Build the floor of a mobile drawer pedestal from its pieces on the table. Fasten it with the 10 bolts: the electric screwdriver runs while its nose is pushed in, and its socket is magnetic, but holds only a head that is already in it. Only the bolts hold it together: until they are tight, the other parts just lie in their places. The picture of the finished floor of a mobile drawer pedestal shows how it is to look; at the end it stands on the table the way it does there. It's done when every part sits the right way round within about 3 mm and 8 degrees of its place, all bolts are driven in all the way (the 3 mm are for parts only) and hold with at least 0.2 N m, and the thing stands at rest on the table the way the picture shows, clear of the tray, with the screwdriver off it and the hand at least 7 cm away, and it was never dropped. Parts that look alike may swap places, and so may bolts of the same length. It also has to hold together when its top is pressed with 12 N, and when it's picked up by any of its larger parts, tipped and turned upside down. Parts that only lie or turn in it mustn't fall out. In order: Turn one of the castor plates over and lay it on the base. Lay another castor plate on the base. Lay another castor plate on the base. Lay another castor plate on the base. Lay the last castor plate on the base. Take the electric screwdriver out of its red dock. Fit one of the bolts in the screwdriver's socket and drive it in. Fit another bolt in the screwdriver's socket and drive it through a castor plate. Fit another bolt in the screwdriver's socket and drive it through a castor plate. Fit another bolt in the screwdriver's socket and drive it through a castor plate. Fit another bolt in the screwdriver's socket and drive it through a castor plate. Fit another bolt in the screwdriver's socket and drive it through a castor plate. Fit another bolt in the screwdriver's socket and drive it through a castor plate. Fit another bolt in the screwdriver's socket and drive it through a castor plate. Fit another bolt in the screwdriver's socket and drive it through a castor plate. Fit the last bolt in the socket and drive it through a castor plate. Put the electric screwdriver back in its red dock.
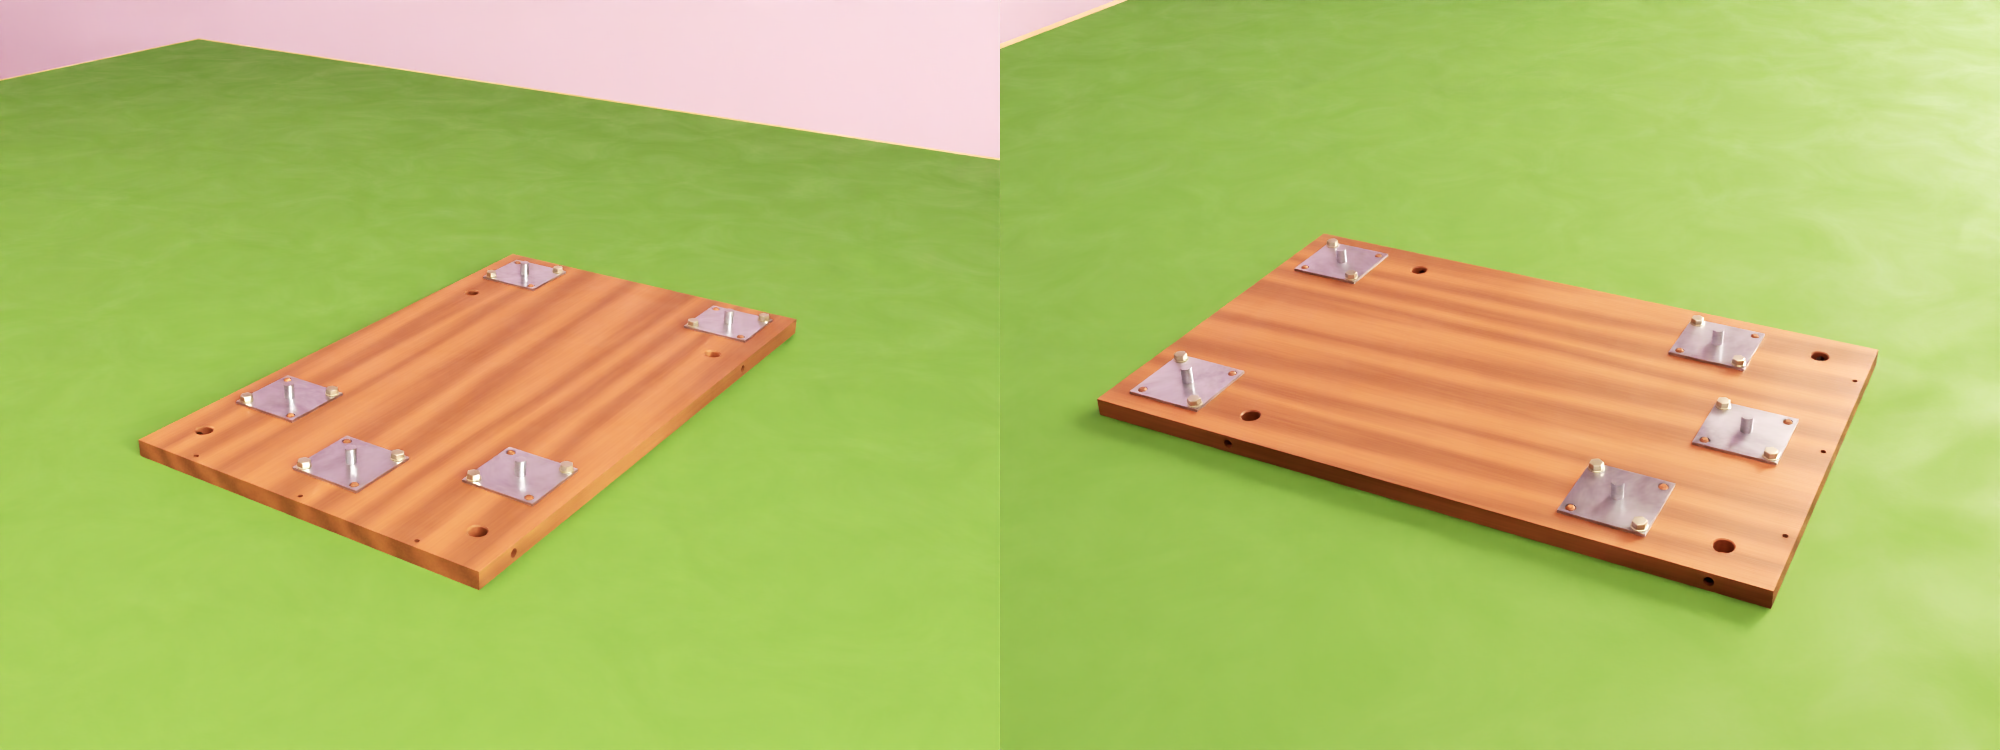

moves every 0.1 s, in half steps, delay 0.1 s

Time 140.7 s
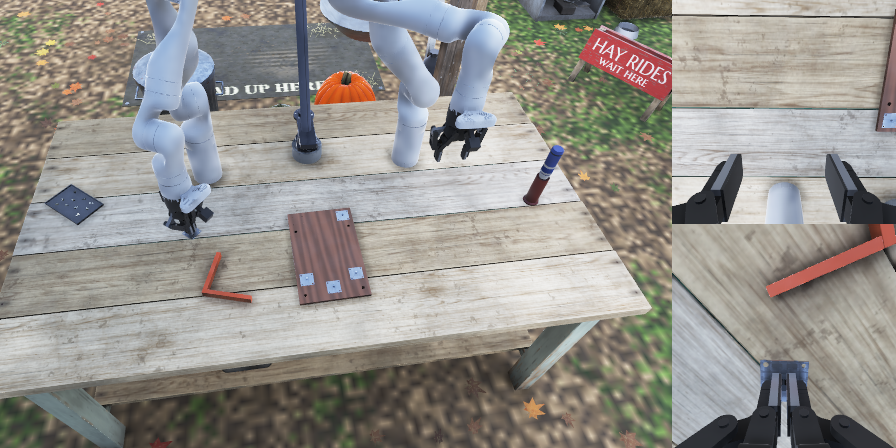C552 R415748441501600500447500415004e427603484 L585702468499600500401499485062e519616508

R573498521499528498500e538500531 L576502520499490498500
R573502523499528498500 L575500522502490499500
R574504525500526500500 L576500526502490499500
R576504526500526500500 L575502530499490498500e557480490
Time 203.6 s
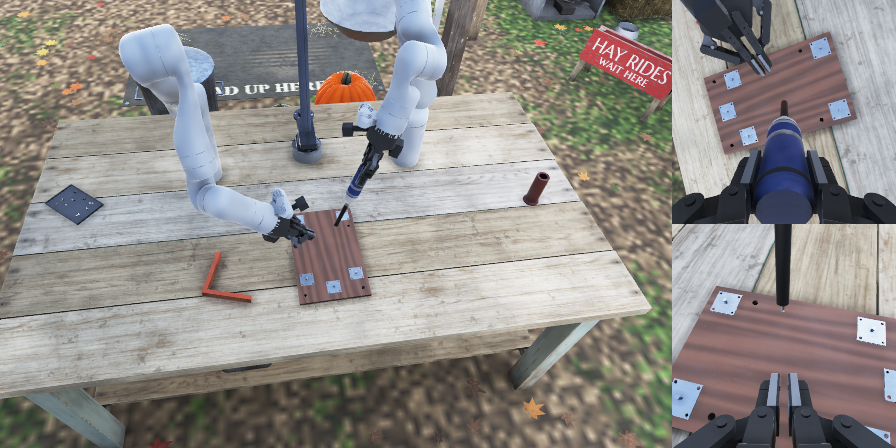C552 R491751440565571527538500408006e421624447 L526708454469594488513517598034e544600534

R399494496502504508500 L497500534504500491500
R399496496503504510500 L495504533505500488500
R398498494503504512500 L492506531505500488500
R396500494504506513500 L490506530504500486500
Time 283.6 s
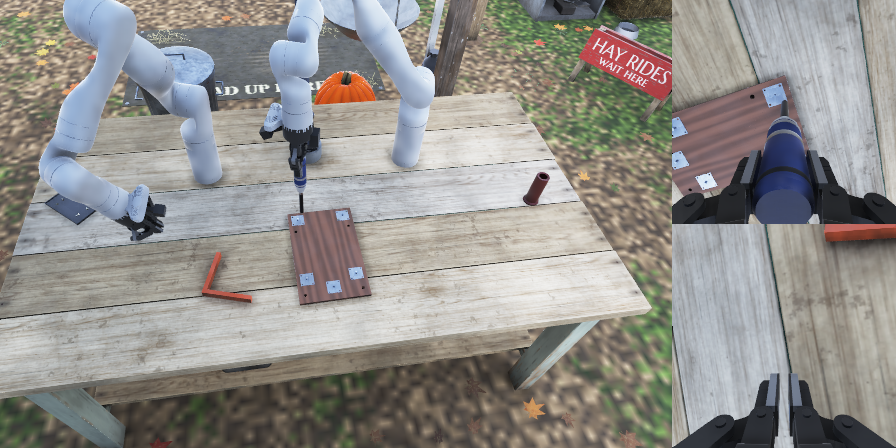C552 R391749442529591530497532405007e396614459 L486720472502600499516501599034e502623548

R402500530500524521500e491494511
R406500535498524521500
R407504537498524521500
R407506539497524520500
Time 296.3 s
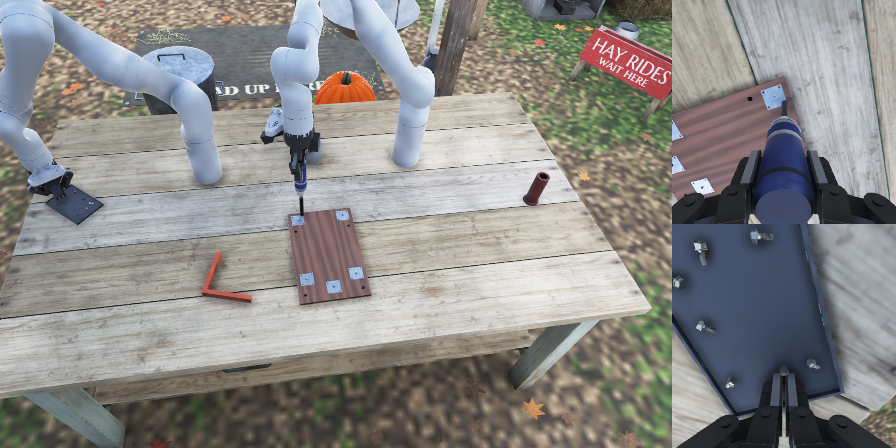C552 R301769487492599510422500437002e353624471 L486724472501600499516501599034e501624548

R502476499
R509458495500498500500
R527452484
R551454467501496498500e566470483
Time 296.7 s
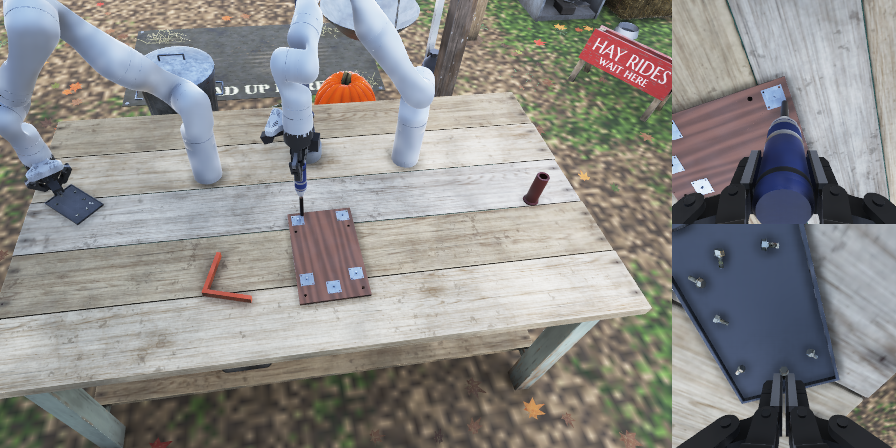C552 R303762487492599510423500436002e356621472 L486724472501600499516501599034e501624548

R571466457505494495500
R583476449504492493500
R589482447504492493500
R590484445504490491500
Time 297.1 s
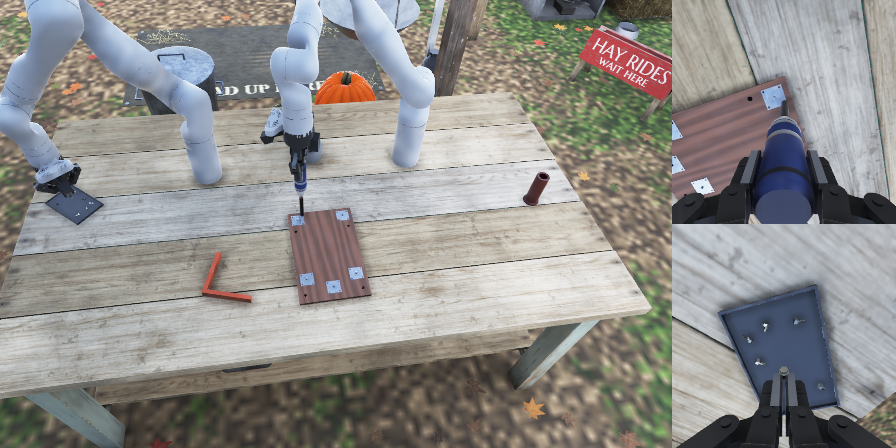C552 R318755477495599511426504433002e371615469 L486724472501600499516501599034e501624548

R590484445504488491500
R593488446503486489500
R592490444502484487500e552490493
R590488443502484485500
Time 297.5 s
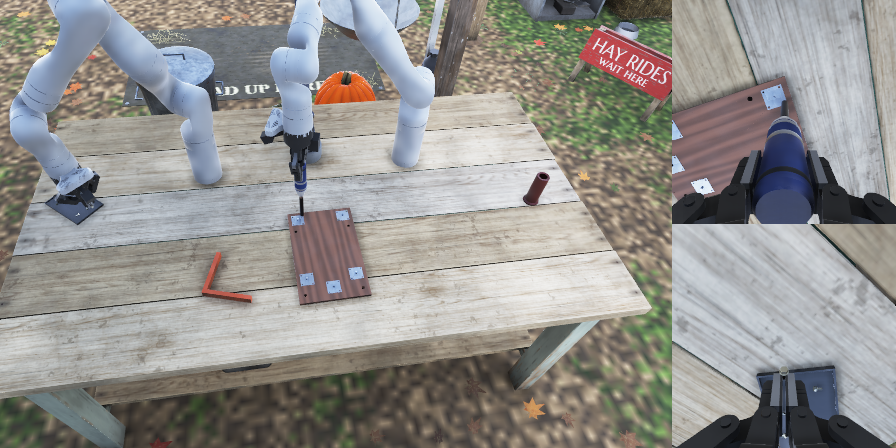C552 R335753467500599513432509427002e384612467 L486724472501600499516501599034e501624548

R590486443502484485500
R591488449502482485500
R595492454502482485500
R598494457501482483500e530498496
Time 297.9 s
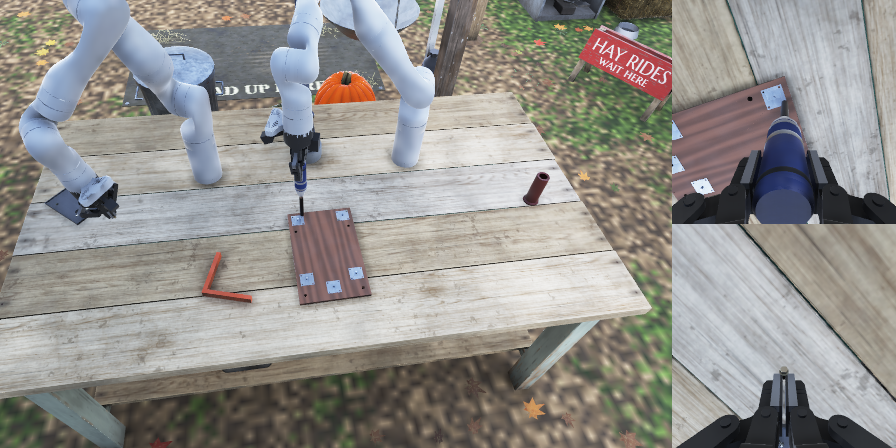C552 R358750454509598515444518419002e393610466 L486724472501600499516501599034e501624548

R599494459501480481500
R600496463499480482500
R599496468499480482500
R599496474498480480500 L500502500
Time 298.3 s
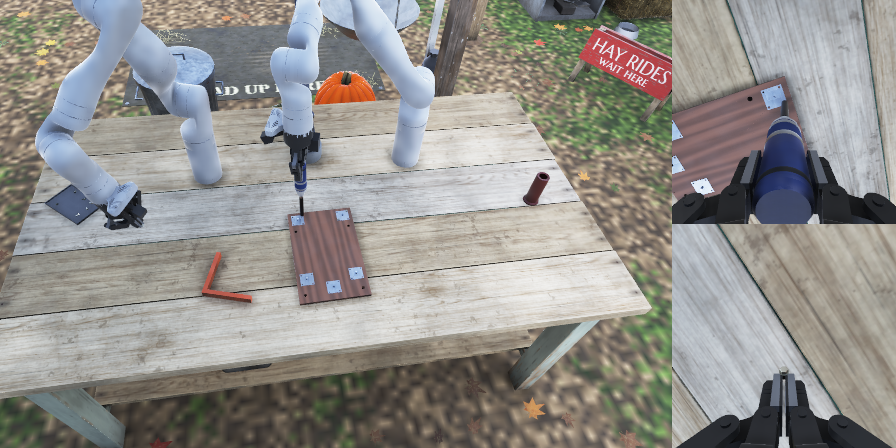C552 R379749445519597518460524412002e399610466 L486724472501600499516501599034e501624548

R598498478498480480500e514504492 L500506500
R599500482498478480500 L500508500
R601502483496478480500 L500510500
R604504485496480478500 L500510500
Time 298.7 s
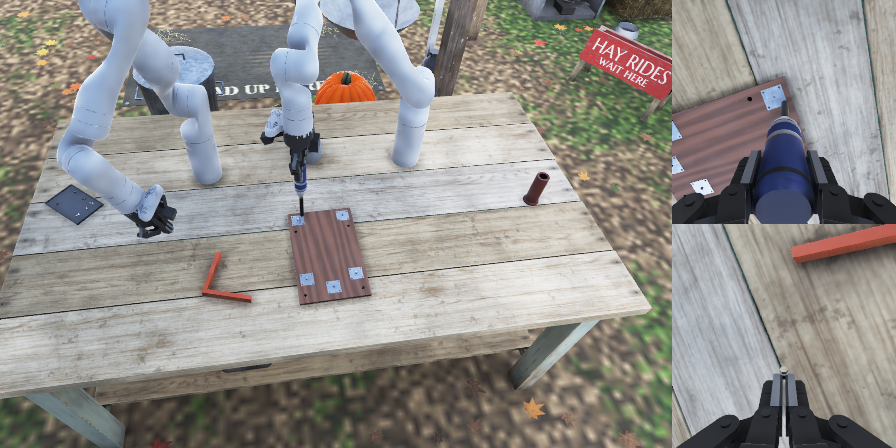C552 R400748440529593521478527406002e403610464 L486724472501600499516501599034e501624547

R605506489496482478500 L500510500
R604504491496480478500e512510484
R603504496494480479500 L501508502
R604510501494482479500 L501508502
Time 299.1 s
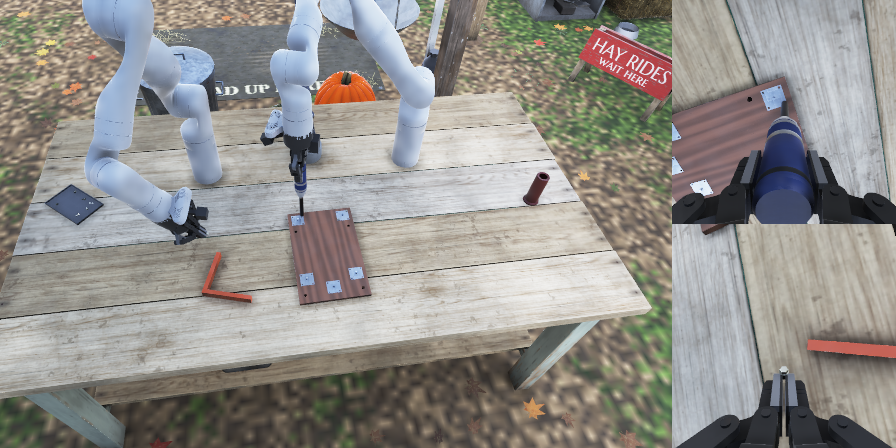C552 R423749438540589523497527404002e405612461 L486725472501600499516500599034e500624547

R606514507494484479500
R605514510492484479500e515514479
R605514510493484481500 L501510502
R606514507493486481500
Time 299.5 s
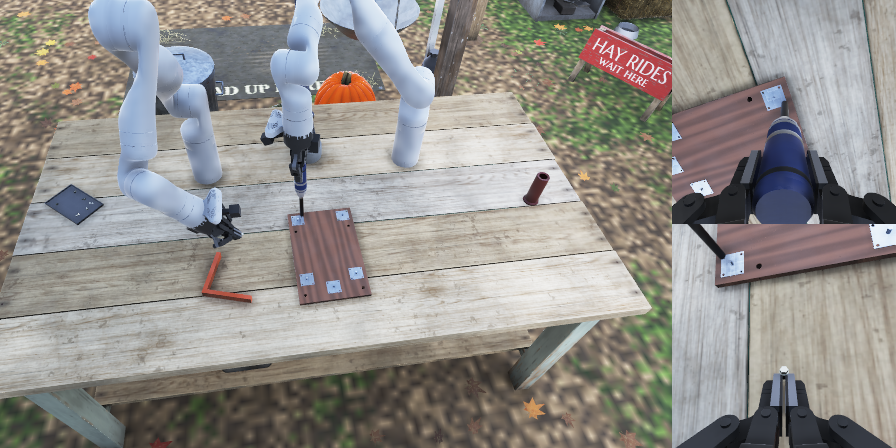C552 R446752439549583525513521403002e408615457 L486725472501600499516501599034e500624547

R605512505493486481500 L500510500
R602512506491488482500
R602514506491488484500
R603516504491490484500e529528469
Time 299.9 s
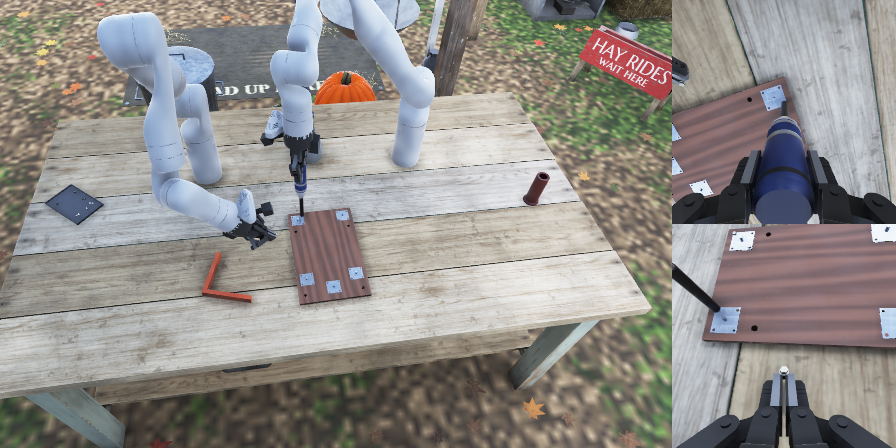C552 R469755441556578527526514405002e412619451 L486725472501600499516500599034e500624547

R602514502492490486500
R597514504494492487500
R589514506494492487500
R576518505493494490500 L500510500
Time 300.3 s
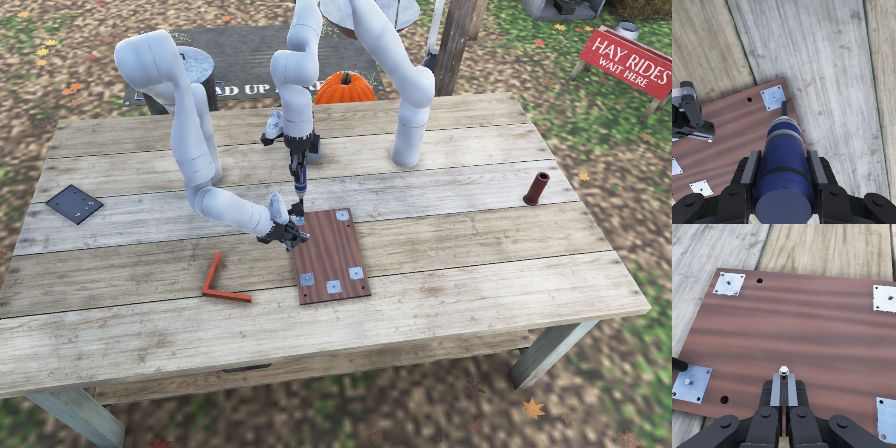C552 R488757441561574528534507406002e419625445 L486725472501600499516500599034e500624547

R561520503493496491500
R544526502496496493500 L501510502
R527528501496498495500
R512526499496498495500
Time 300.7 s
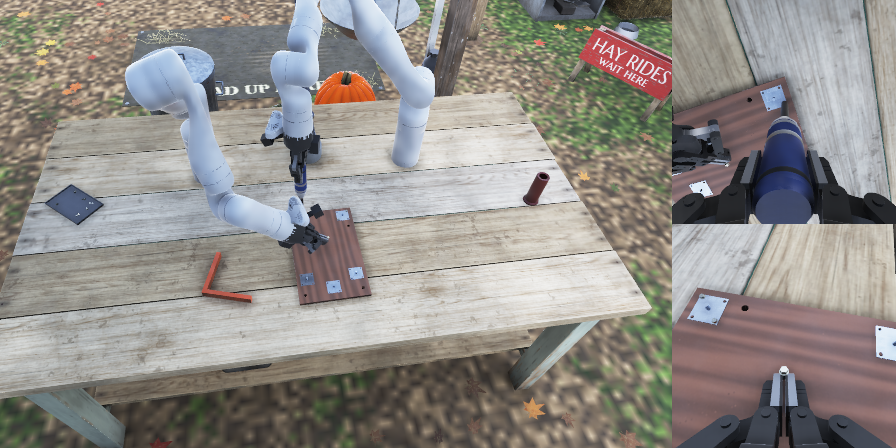C552 R503762443565571528539501408002e423632439 L486725472501600499516501599034e500624547

R503520495
R499516498
R500510500
R499508498
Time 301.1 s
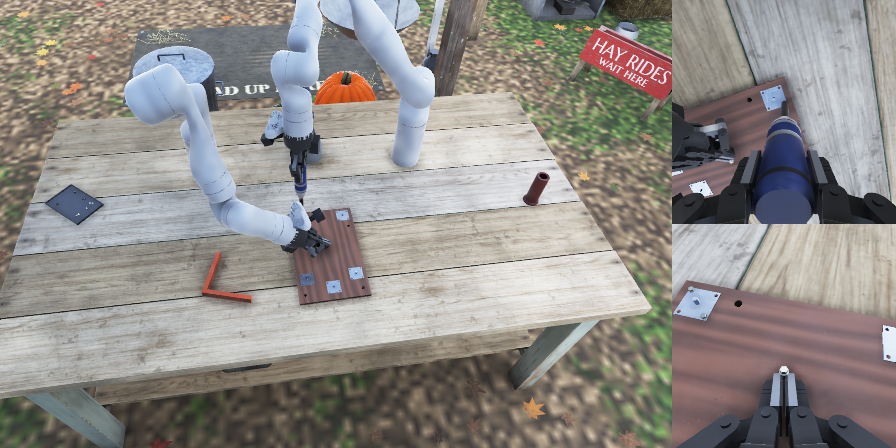C552 R504766443566570528540499408002e423637434 L486725472501600499516501599034e500624547

R500508500
R500506500
R500508500
hold
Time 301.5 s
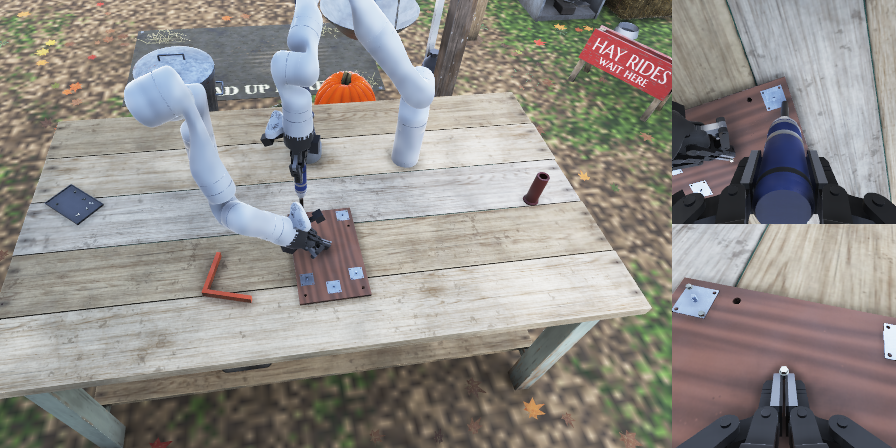C552 R504767443566570528539499408002e422638434 L486725472501600499516501599034e500624547

hold
hold
hold
hold
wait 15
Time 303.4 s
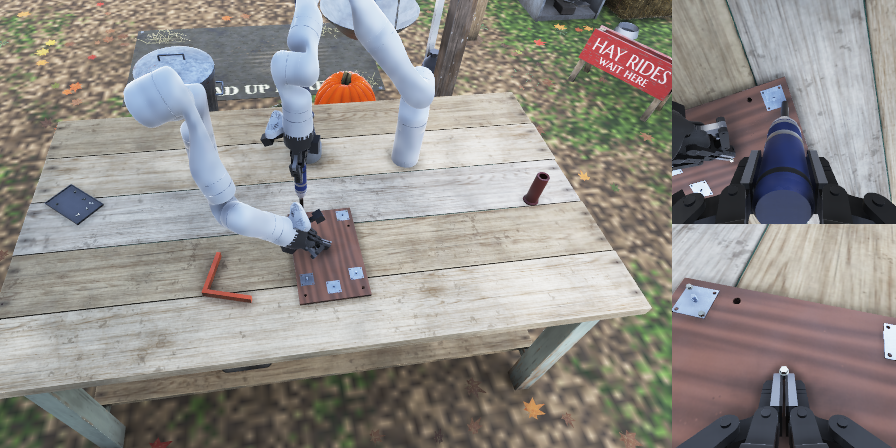C552 R504767442566570528540499408002e422638434 L486725472501600499516501599034e500624547

hold
hold
hold
hold
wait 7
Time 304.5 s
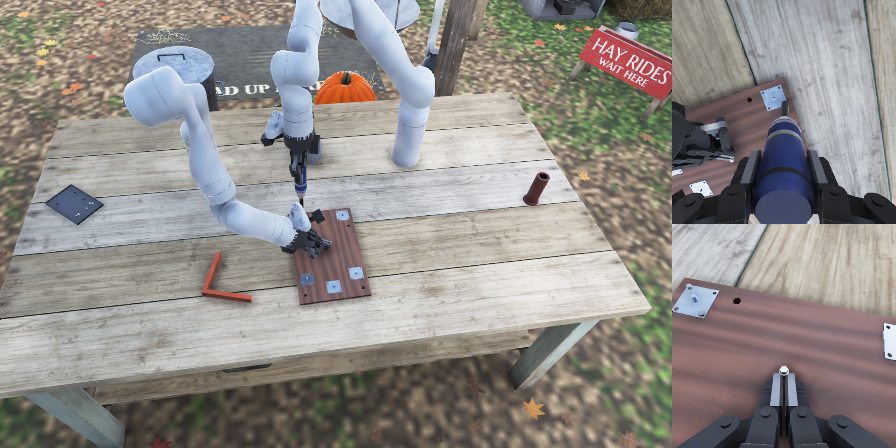C552 R504767442566570528540499408002e422638434 L486725472501600499516501599034e500624547

hold
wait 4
L501498502
L501486502
L508470498499508502500
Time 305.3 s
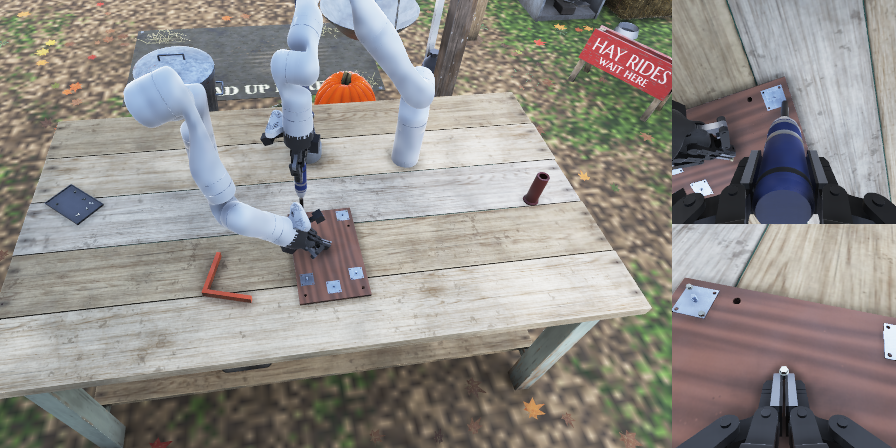C552 R504767442566570528540499408002e422638434 L486725472501600499516501599034e500624547

L519450493499516504500e535468500
L540440478496526507500
L557442473493538510500
R500500500 L573448465491546513500e627420470
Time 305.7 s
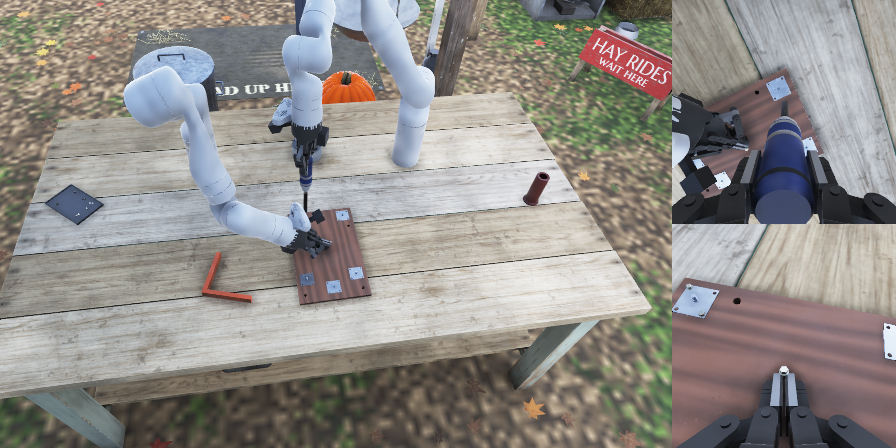C552 R504767443566570528540499408002e422638434 L490717470498600497527503596034e508618547

R500492500 L576456461489550513500e660416456
R501486502 L574466462485550515500e665430459
R501484502 L570470468485546513500e651452469
R500484500 L565474471484542511500e626470476
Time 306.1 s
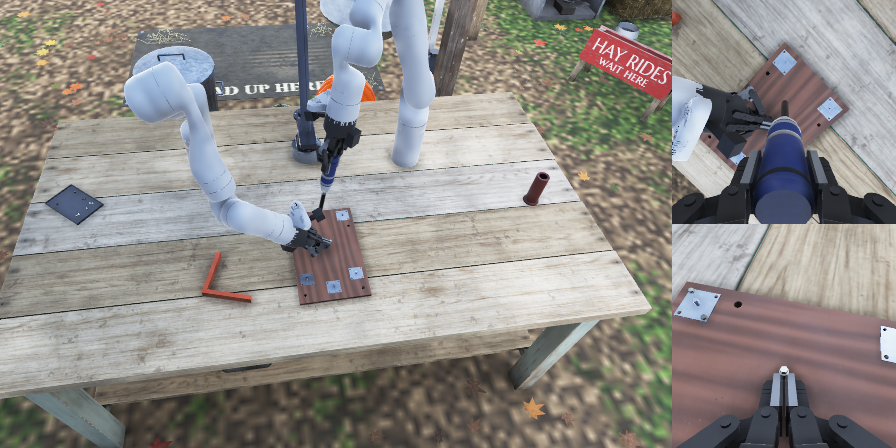C552 R504765443566570528539499408002e422637435 L508707462484598492562516577034e538602539

R499486498 L553480474486536508500e596482487
R500488500 L543486477487532506500
R500488500 L540488480487530506500e549494496
R500486500 L536494481487528506500
